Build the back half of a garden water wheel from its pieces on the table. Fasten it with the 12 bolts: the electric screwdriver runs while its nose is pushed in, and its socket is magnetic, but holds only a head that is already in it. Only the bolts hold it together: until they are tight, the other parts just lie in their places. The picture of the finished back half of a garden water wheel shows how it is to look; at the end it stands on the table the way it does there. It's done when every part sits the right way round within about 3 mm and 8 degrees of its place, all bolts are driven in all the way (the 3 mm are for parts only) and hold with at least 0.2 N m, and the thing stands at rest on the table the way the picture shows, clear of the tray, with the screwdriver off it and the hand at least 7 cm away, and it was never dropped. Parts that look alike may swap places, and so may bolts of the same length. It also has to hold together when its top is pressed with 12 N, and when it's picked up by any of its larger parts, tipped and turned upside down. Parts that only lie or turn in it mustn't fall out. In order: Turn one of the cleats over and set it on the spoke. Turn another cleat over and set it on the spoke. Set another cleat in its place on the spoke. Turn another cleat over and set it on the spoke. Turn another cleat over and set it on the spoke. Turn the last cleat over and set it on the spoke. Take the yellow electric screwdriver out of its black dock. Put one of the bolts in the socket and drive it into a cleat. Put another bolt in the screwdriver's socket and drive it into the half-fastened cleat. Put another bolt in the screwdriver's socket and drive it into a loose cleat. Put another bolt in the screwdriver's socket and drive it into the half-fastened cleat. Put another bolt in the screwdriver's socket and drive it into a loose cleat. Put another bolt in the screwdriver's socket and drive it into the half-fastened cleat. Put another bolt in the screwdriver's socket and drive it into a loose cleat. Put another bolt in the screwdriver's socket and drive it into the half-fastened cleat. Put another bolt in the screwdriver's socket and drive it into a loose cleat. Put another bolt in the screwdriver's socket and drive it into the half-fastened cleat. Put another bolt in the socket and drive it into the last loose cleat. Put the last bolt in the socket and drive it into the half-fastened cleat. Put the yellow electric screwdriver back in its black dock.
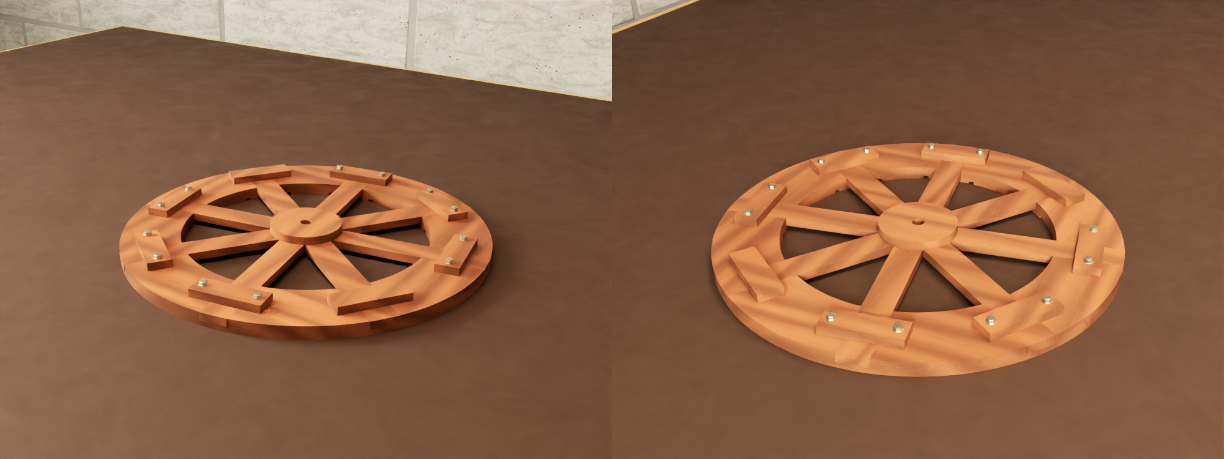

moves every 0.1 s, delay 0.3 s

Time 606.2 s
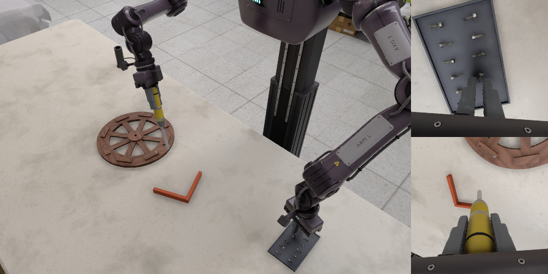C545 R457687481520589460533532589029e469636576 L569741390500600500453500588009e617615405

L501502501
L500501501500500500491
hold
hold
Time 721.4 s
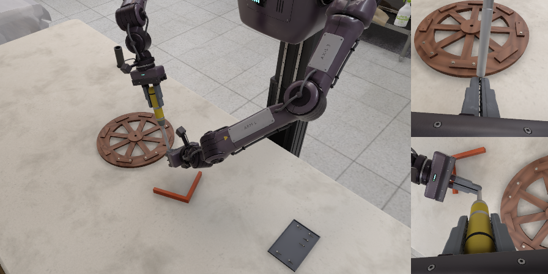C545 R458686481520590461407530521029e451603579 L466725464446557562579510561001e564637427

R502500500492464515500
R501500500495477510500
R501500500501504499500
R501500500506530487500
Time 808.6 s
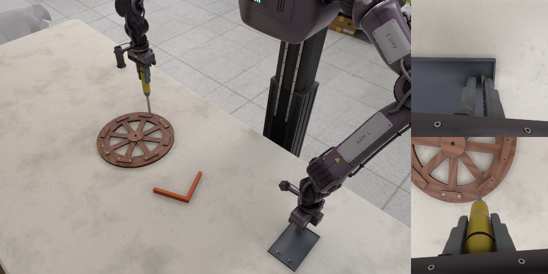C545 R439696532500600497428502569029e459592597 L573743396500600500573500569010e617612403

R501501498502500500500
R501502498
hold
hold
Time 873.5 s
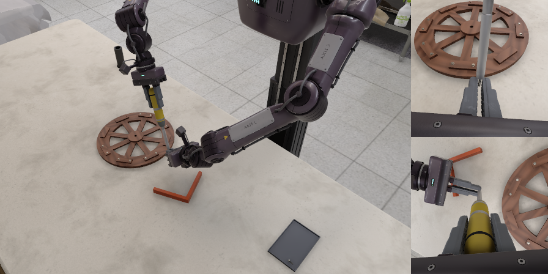C545 R458686480520590461417536542029e452607579 L465725464445556562579509561015e564636426

R497491506501502500500 L509496492499500500503
R490490517503504500500 L515494484497501500500
R481492528506507500500 L523494476495503499500
R472496536508511500500 L532493470492504498500
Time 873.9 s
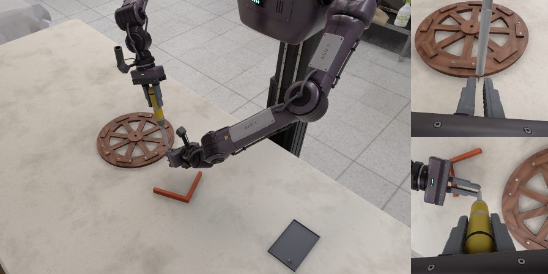C545 R457685481519590462417536543029e452606580 L467724463446557562579510561010e566635424

R465500541509514501500e503484512 L537493466489505498500
R464502545510514501500 L540495463488506498500
R466502547510514501500 L541497462487507497500
R466503547509515502500 L542498461487507496500e519476480
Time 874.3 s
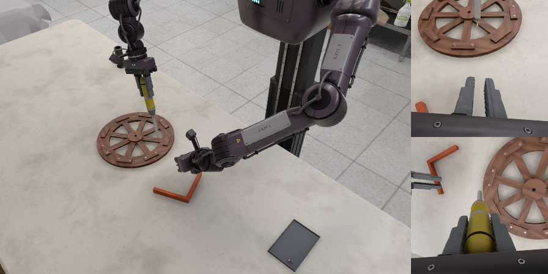C545 R444683496513594470425530560029e454600587 L479722450450565557582515555013e576629413

R465504546509515503500 L543498461487507496500
R464505545509515503500 L542501462487507497500
R465507542508514503500 L540503462488508496500
R472510534507512503500 L540503461488508495500
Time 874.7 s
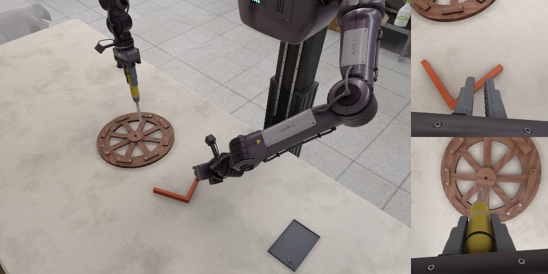C545 R428685517506598481440518578029e456594593 L497721433459578547588520543013e586619404

R480511524505508502500 L540503460488508495500e511482492
R490508512503504501500 L540505461488508495500
R498503504501502501500 L539506462488508495500
R502500500 L541507463489508495500
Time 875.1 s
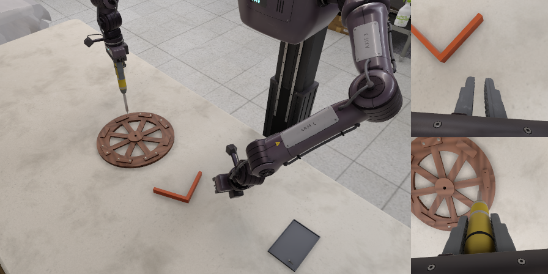C545 R415690532500600491455508589029e457594593 L515722416470588536594521528013e593611400

L542508462489508495500e505490497
L542509461489509494500
L540509461489509494500
L540511461490508493500
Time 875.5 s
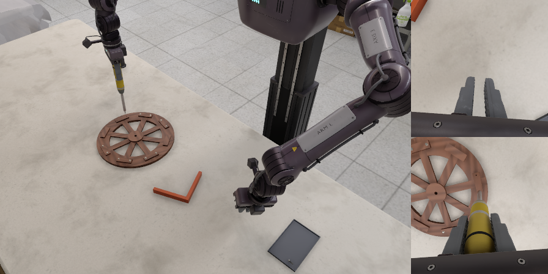C545 R414692533499600492456507590029e457595593 L532726399481595523598517513013e598606398

L540512462490508493500
L537512466491508493500
L533512471492507494500
L525513480494506496500
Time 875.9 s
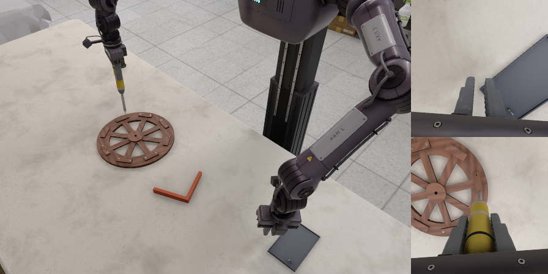C545 R414692533499600492456507590029e457595593 L550731382493599510600508497013e600605398

L517513488496504498500
L507510495498501499500
L502506499
hold
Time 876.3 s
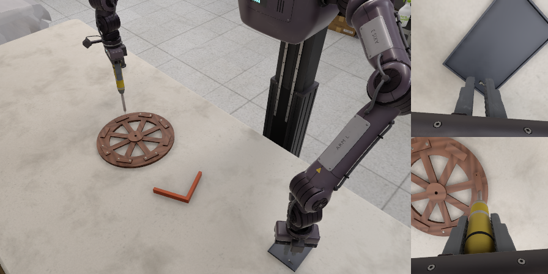C545 R414692532499600492456507590029e457595593 L561737372500600501599500488013e599607399

hold
hold
hold
L501500501
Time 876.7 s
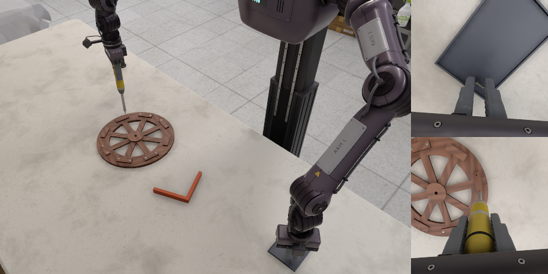C545 R414692533499600492456507590029e457595593 L561738372500600501599500488013e598609399

hold
hold
hold
hold
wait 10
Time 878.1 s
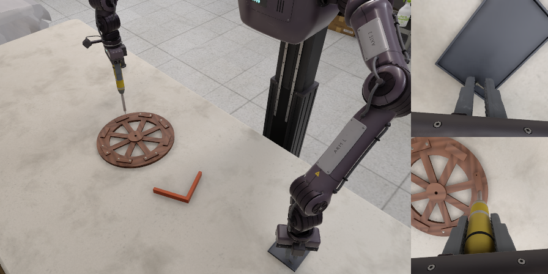C545 R414692532499600492456507590029e457595593 L561738372500600501599500488013e598609399

R501501500501500500500 L500503500
R501505499 L500506500
R501506498502500500500 L500507501
R502505499 L500506501499500501500
R502502498502500500500 L501505501
R502501499 L502504500
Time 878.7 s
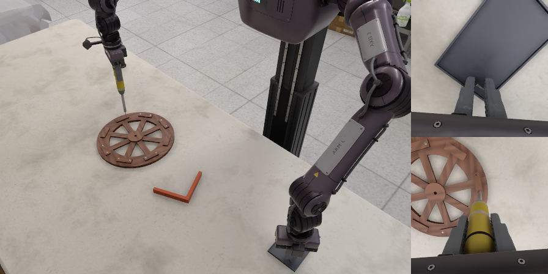C545 R414694532499600494456505590029e456596591 L561740372500600501599500488013e597610400

R501500497501500500500 L500503500
R501500497502500499500 L500502501
R501499497
R501499497502500500500 L501500500
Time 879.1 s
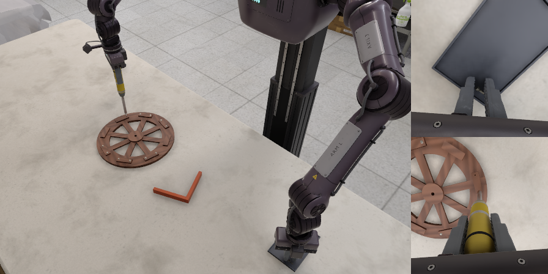C545 R414695531499600496456503590029e455598590 L561742372500600500599500488013e596612400

R501500497
R502500498502500500500
R502500499
hold
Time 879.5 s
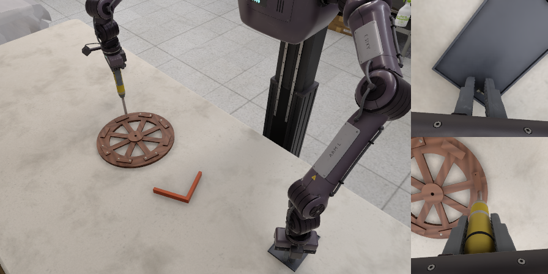C545 R414696530500600499456501590029e454600587 L560743372500600500599500488013e596612400

hold
hold
hold
hold
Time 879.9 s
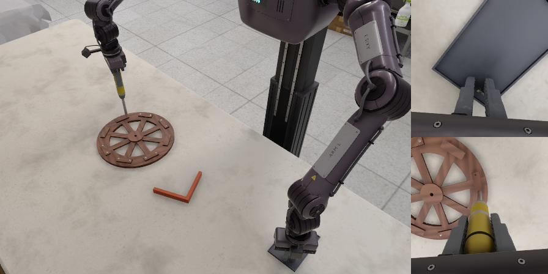C545 R414697529500600501456500590029e453601586 L560743372500600500599500488013e596612400

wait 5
L501500500500500500487
R501500500
R501503500
R501505500
R501505500
R501505500
R501505500
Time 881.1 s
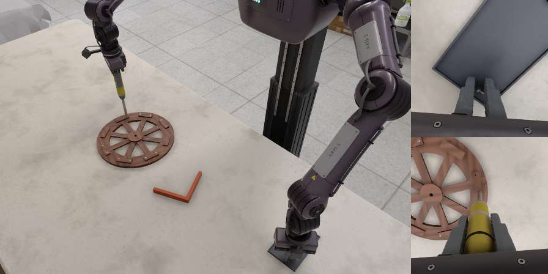C545 R414698529500600501456500590029e453602585 L560743372500600500599500488005e596612400

R501505501
hold
L501498501
L501496503
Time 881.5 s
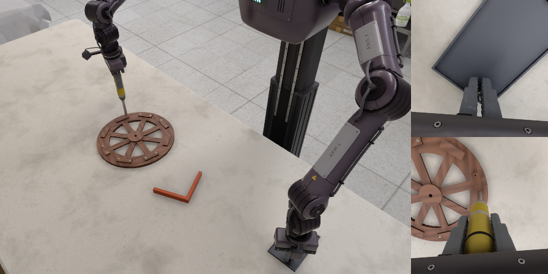C545 R414699529500600501456500590029e453602585 L560743372500600500599500488005e595612400

R501504501 L501496506
L502498508
L502500506
L501502503500500500514e495500500
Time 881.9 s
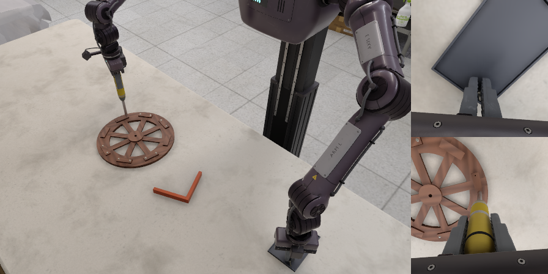C545 R414699529500600501456500590029e453602585 L561742373500600500599500488005e597611400

R501504501 L501501501500500500505
L500500501
R502504501
hold
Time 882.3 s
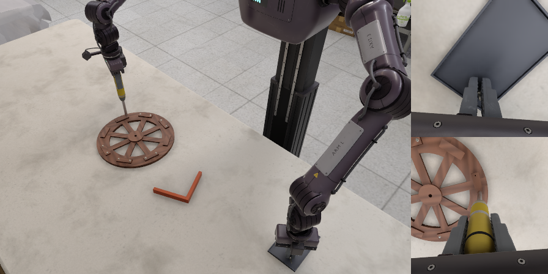C545 R414699529500600501456500590029e453602585 L561743375500600500599500488005e597611400

hold
hold
hold
hold
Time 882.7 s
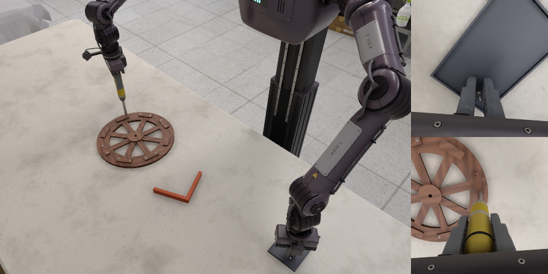C545 R414699529500600501456499590029e453602585 L561743375500600500599500489009e596611400

L500497501
L500494501500499500500
L501493500500495500500
L501494500500491500500
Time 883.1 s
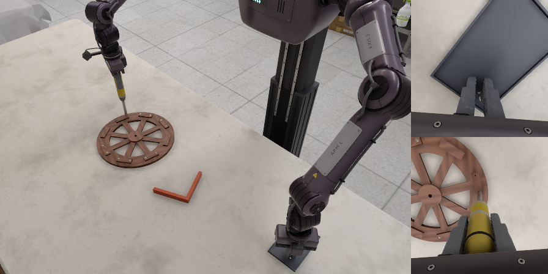C545 R414699529500600501456500590029e453602585 L561743375500600500599500488009e597611400

L501495499500486500500
L502497497500483500500
L502498497500482500500
L503498497500482500500
